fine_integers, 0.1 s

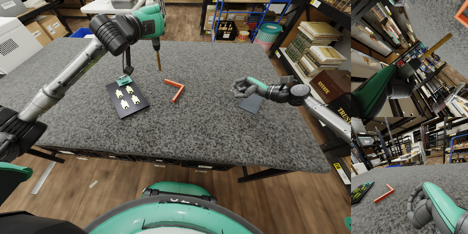R 562 -195 105, -3 79 -61, 98 15 15, 0, tips 18 41 105, 19 53 107, 6 45 63, -10 44 56, -22 42 51. L 639 149 344, 95 30 -6, -29 95 11, 0, tips 34 -64 103, 20 -40 66, 5 -39 66, -10 -35 61, -22 -33 58. Base. Camera 137 8 509, 55 7 -83, 10 -99 -1
56202,-19524,10550,-14920,-18796,-8934,0,1794,4055,10519,1925,5332,10686,649,4534,6278,-985,4355,5558,-2219,4223,5050,63945,14943,34392,-1539,16317,3172,0,3445,-6437,10263,2017,-3977,6553,539,-3856,6562,-958,-3478,6115,-2237,-3302,5825,0,0,0

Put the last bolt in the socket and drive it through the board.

55611,-16867,12026,-13777,-16131,-10976,12,1812,4317,10406,1981,5032,10490,649,4536,6270,-994,4370,5546,-2186,4225,5040,62941,9647,35151,-752,16336,2438,0,3398,-6531,10200,2117,-4777,5853,576,-4563,5871,-1012,-4172,5416,-2190,-4015,4828,-2,8,2
